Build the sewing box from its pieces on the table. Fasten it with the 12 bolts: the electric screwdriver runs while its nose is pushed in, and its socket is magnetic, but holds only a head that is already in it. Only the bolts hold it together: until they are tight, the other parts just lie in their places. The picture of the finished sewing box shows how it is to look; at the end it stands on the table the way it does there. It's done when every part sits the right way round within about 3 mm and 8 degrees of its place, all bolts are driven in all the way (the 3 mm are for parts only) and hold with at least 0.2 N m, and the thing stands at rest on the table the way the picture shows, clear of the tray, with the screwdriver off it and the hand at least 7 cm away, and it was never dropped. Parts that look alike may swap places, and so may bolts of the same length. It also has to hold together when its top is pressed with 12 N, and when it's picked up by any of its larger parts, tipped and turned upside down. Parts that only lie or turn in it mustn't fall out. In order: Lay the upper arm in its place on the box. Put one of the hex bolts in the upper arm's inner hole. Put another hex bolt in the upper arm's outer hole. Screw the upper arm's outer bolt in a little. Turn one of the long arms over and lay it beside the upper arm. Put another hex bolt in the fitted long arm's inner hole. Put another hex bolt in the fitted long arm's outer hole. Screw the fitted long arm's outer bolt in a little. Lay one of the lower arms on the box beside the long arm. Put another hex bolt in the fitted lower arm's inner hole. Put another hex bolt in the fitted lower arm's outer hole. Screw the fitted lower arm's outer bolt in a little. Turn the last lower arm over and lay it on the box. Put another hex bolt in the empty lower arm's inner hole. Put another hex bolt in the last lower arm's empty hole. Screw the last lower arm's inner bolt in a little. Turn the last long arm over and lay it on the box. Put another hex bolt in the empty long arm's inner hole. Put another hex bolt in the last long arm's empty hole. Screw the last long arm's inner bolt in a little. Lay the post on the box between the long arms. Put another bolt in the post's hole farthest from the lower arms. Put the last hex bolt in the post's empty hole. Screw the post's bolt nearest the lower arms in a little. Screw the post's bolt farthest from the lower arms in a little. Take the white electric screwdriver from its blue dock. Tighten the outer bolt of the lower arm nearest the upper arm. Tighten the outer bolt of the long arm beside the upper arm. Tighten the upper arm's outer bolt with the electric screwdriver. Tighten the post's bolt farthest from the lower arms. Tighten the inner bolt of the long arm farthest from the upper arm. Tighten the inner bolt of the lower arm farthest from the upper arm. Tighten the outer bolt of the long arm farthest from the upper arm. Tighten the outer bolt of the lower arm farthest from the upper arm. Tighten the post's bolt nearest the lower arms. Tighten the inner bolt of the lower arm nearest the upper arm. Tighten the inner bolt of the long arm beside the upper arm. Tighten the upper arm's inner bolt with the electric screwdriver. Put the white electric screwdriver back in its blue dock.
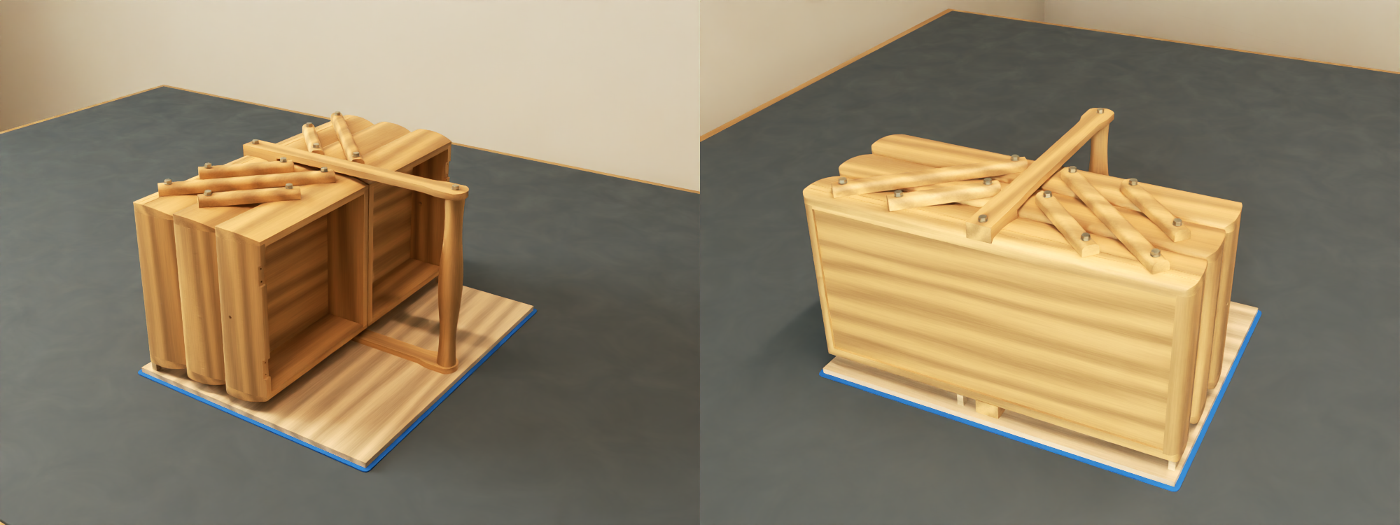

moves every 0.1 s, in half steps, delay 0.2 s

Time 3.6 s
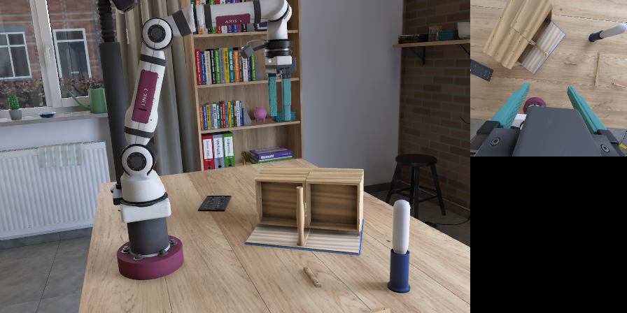C514 R529539505500600499526499404080

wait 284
R501508497
R502522493500498500500
R502538489499490503500
R505550481500478504500
R508558476500468504500
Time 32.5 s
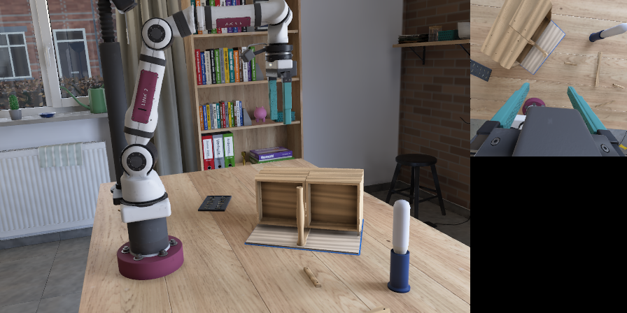C514 R529542504499600499528499404080

R511562472498464505500
R512564471498462505480
R513564473500462504500
R511562474501464504500
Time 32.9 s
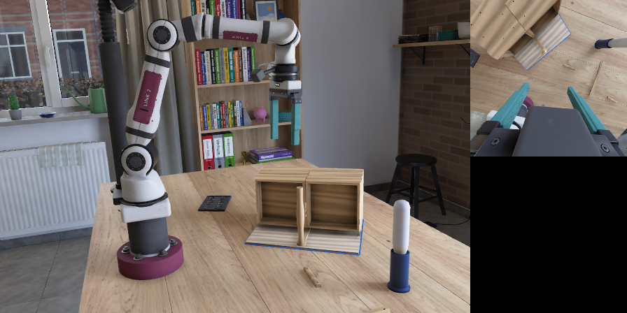C514 R530553500496600498546500411080

R511562472501464502500
R512566470501462502500
R514568469503462501500
R513570467503464501500
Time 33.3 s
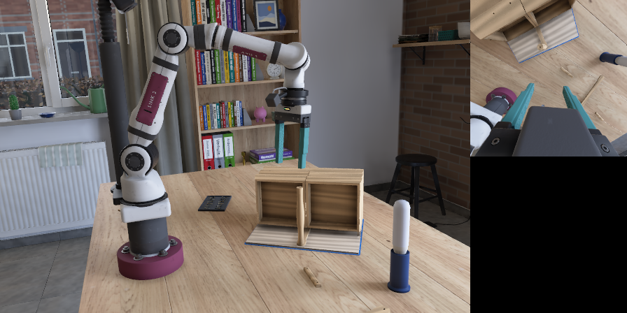C514 R533569493493600498571503430060

R513568467502464499500
R511566468504462499500
R511564468503462497500
R513564467503462497500
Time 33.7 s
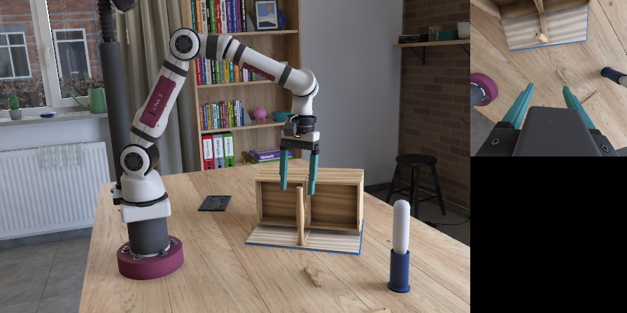C514 R535582487492600498586506449060

R514566469503462497500
R514566469502462495500
R509568473502464495500
R508568476502464493500
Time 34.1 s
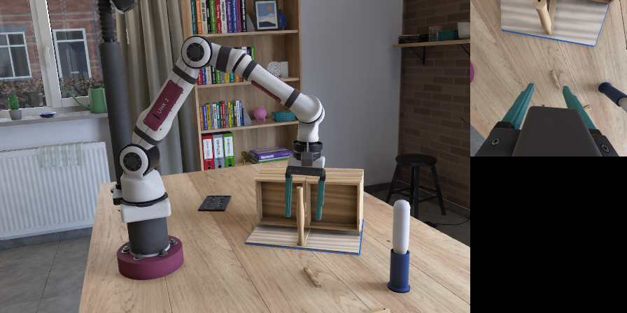C514 R538598479493600500597506478060

R506566476502464493500
R505558479500466494500
R504548483500470494500
R506540487500476494500
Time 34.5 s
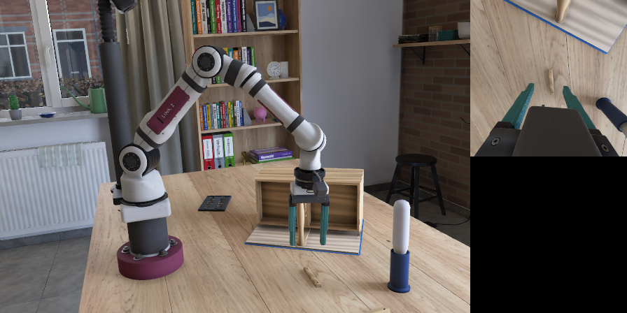C514 R539612474497600501600503505060

R505530490499486496500
R504520494499494498500
hold
hold
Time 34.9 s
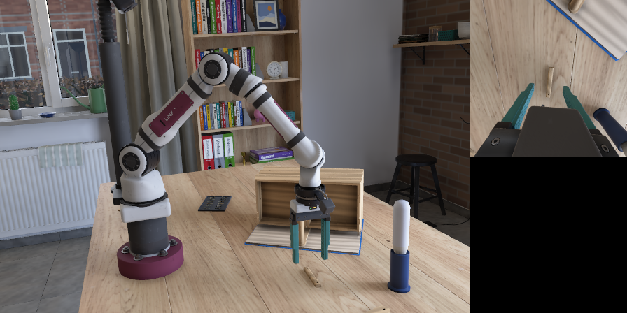C514 R540620471500600500598500520060

hold
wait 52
R500506500500500500466
R502524499
R504540499
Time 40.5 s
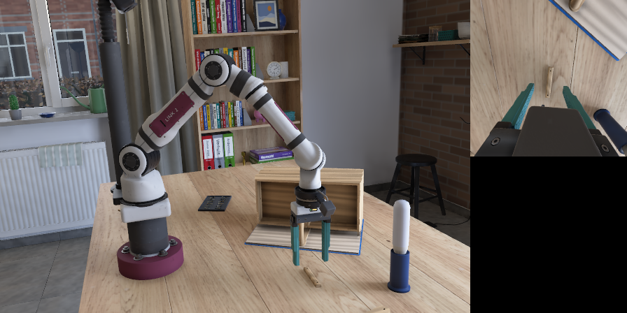C514 R540621471500600500598500520060

R504538499500502500500
R502528499
R502520499499502498500
R503514501
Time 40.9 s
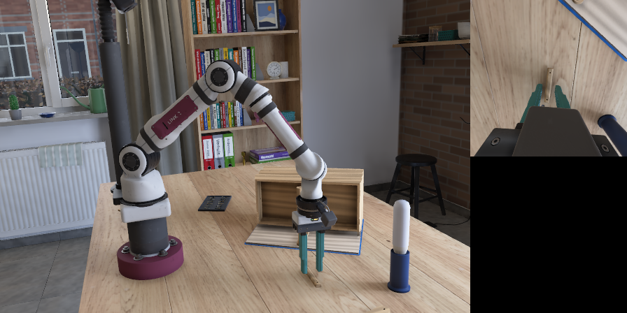C514 R540626471500600500598500520026

R502510499500502500500
R502506499
hold
R500502500500500500474
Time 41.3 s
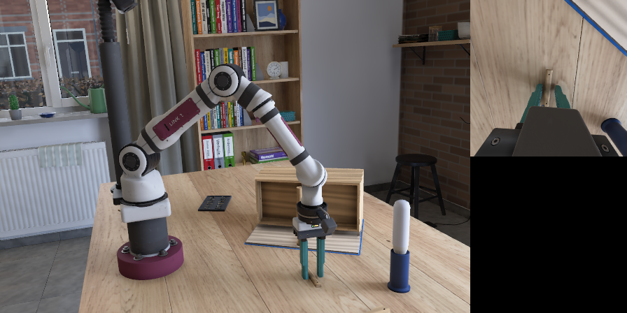C514 R541630471500600500598500518026

hold
hold
hold
hold
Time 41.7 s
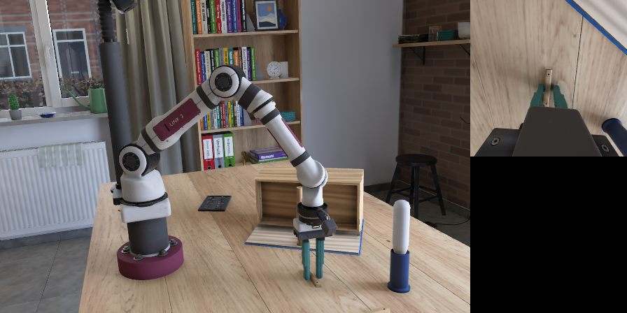C514 R541631471500600500598500518012

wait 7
R500492500
R499472498
R499446498499500496500
R497420499497502493500
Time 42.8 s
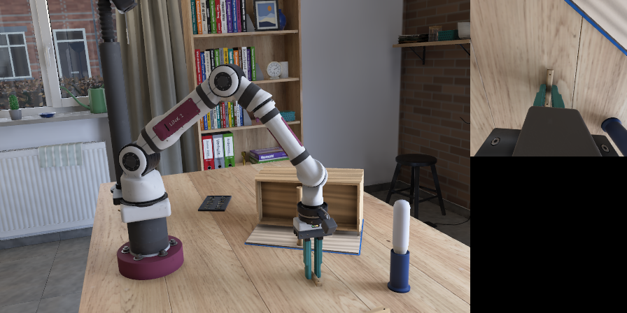C514 R541629471500600500598500518011

R497406503496504489500
R499402513497504488500
R498404529497500488500
R497408542498498490500
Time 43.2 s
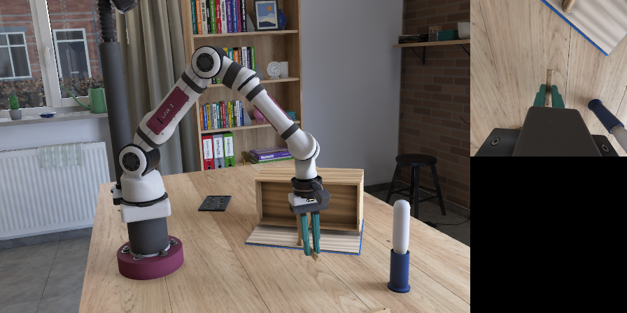C514 R541612471507600498598493516011

R496416555501496491500
R497420568501492491500
R498428578502490493500
R499438586502488495500
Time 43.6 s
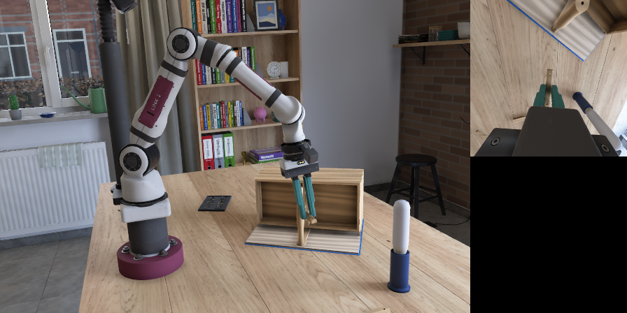C514 R540593481516599496597485518011

R500448592505486496500
R499458597506486498500
R496464598504484500500
R490470601505484502500
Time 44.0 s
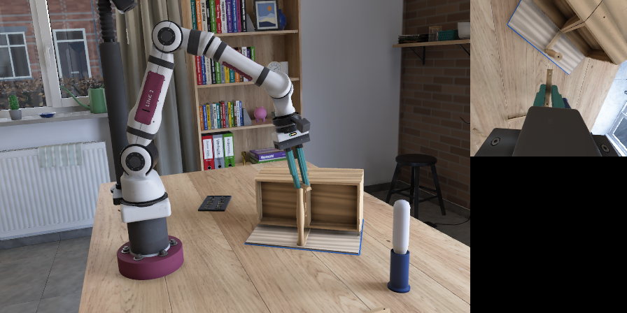C514 R540582496520598498595481525011

R486476602506484504500
R482482602505484507500
R478490603503484507500
R477498606504484509500
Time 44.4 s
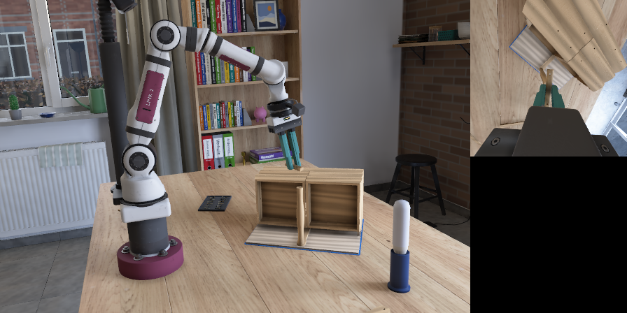C514 R538575517519598501592481535011

R474506605503484512500
R474516603501486513500
R476528591499490513500
R481540567496496517500
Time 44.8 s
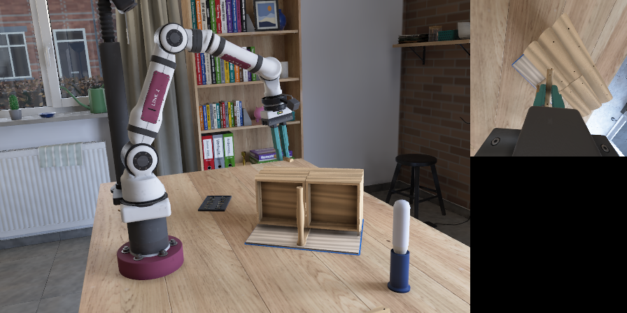C514 R533574538513599503588487545011

R488542541495500515500
R497538519497502510500
R500528506
R501514502501500502500
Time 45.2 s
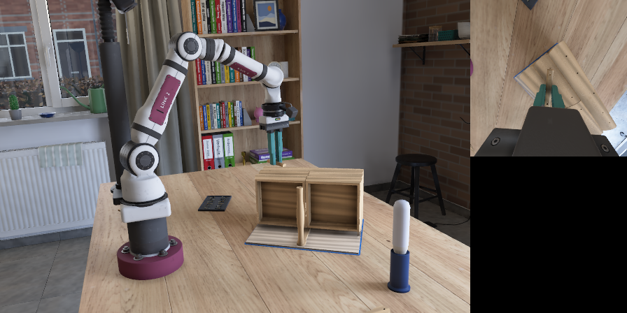C514 R529582553501600500587499549011

hold
hold
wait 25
R500504500
R498512501
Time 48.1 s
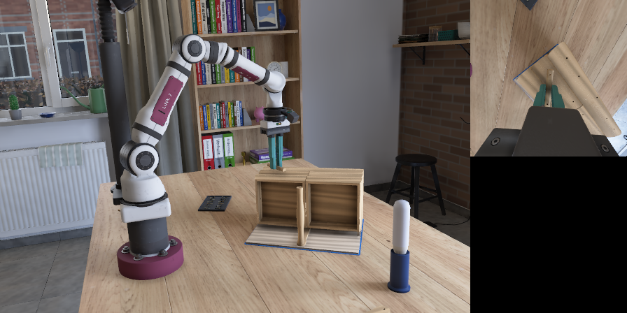C514 R529585553500600500587500549011

R498514501
R498512501501500497500
R500508500
R500506500500500500500
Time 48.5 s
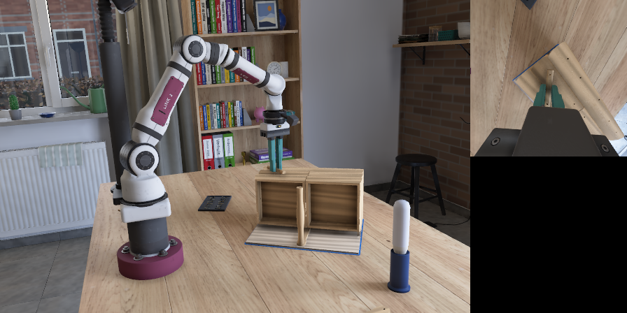C514 R529587554500600500587500549011

R500504500
R500504500
R500504500500500500514
R500502500500500500509
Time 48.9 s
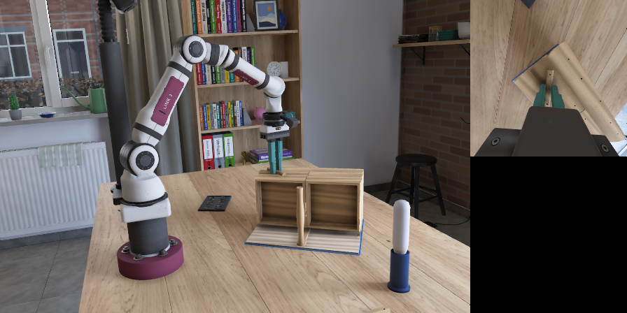C514 R529588554500600500587499549011

hold
hold
hold
hold
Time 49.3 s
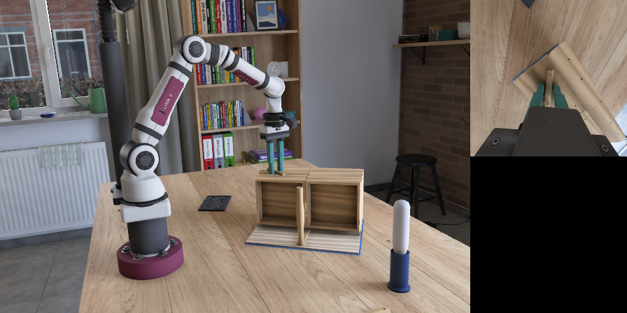C514 R529589554501600500587499549020

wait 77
R500500500
R499496498
R496488501
R490472508501498497500
R480464521502490495500
R461470543504480494500
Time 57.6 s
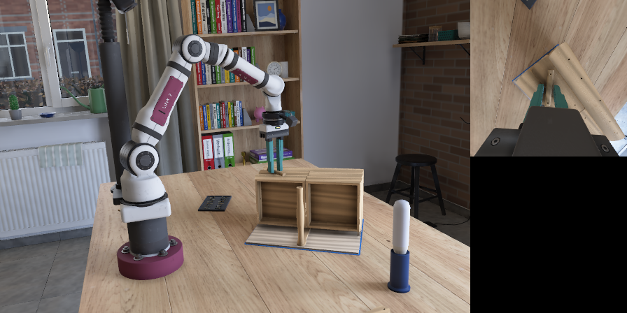C514 R528587554501600500587499549020

R445480567506472493500
R436488577506468493500
R433496580505466496490
R430504579504466499500
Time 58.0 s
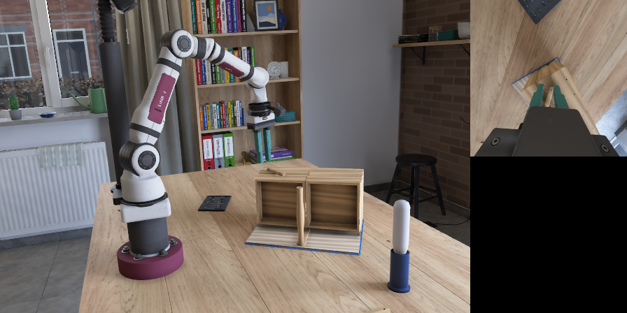C514 R520581564506600504578493562020

R427510578504466499500
R425514577504466499500
R421516574503468501500
R419520568503468501500
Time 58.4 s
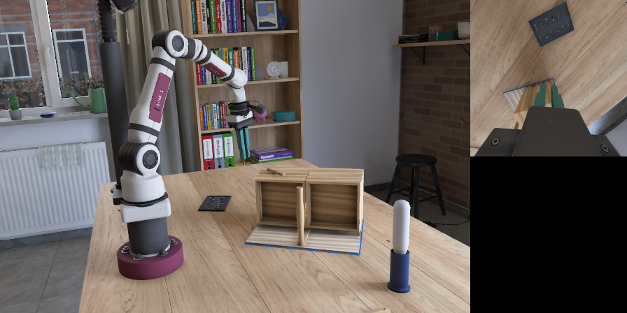C514 R505582581508599507561490579010

R417528563503468501500
R417534563501470502500
R421540561499470503500
R426550559499472503500
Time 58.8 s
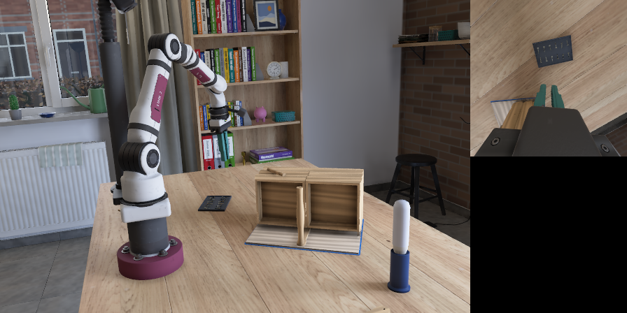C514 R490586593507599509543489589010

R432564552497476503500
R441578542495480504500
R457584532493482505500
R474578521493488505500
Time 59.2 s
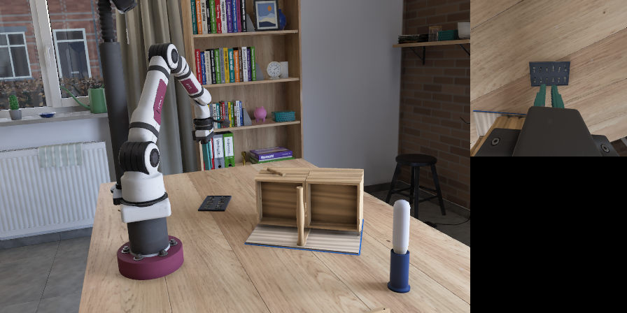C514 R475596605504600507525492597010

R488566513495494504500
R496550506497498503500
R498534501
R500516500
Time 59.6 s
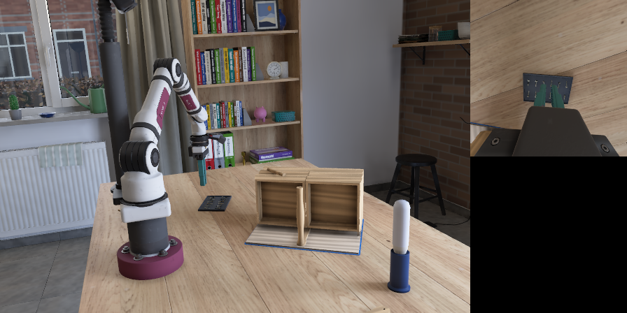C514 R468614610501600501516499599010

R500506500
hold
hold
hold
hold
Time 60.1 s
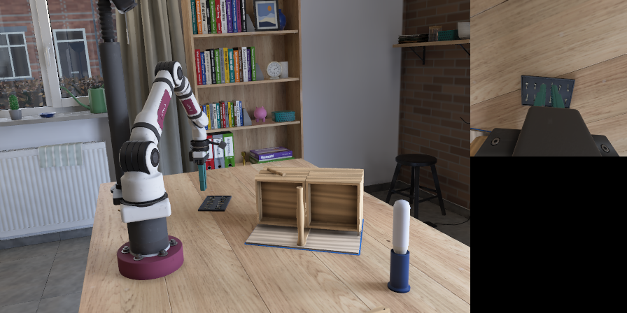C514 R468617610500600501516499599010

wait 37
R511500500
R522502500499500503500
R532518505502500510500
R537536507503500518508
R530540505504500516500
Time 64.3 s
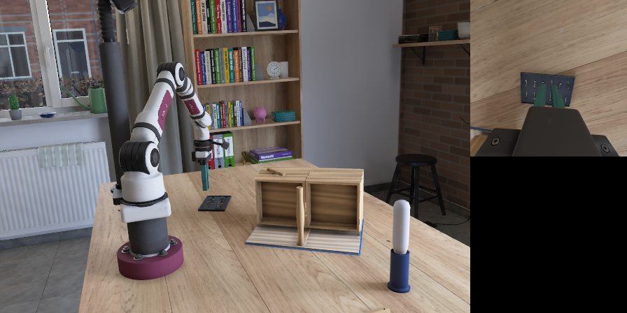C514 R471617610498600501516500599010

R518530502504500509500
R508516499
hold
R500502500
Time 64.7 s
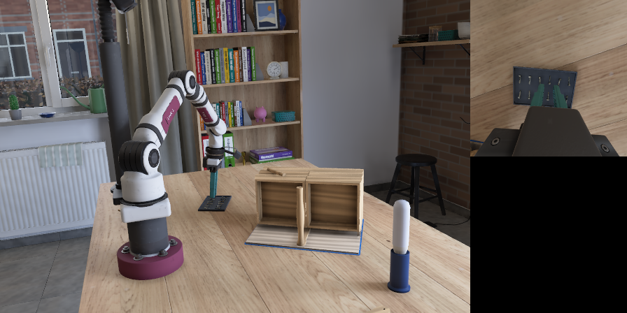C514 R476624611488599503516499599018

hold
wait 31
R500502500500500500492
R498512501500502500500
R496522500
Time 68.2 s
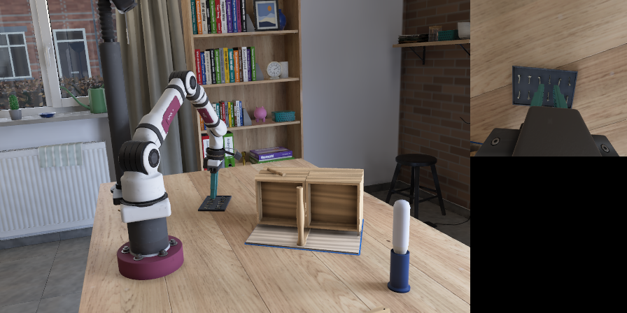C514 R476625611489599503516499599018

R497522499500502500500
R500516500500504500500
R501512502
R499510503
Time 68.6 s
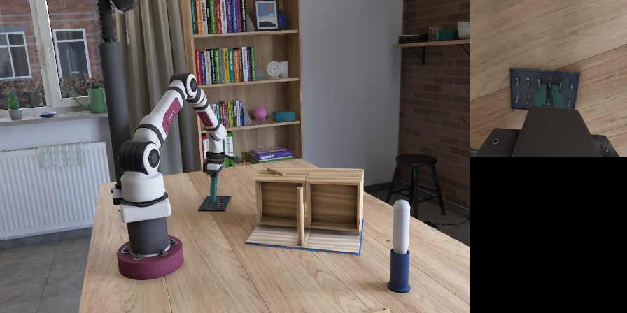C514 R476628611489599503517499598010

R498506501500500500490
hold
hold
hold
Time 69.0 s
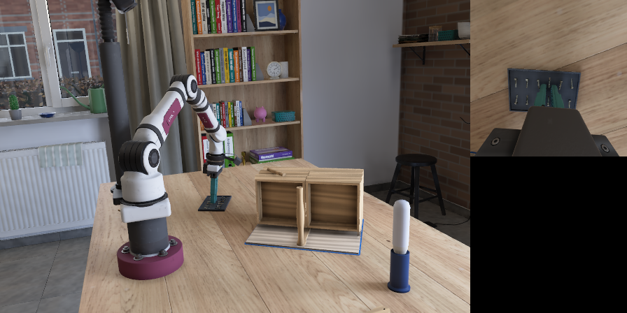C514 R476630611489599503519499598010

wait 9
R500504500
R498488501500498500500
R498466501501498497500
R503434501502498493500
R508408499501496487500
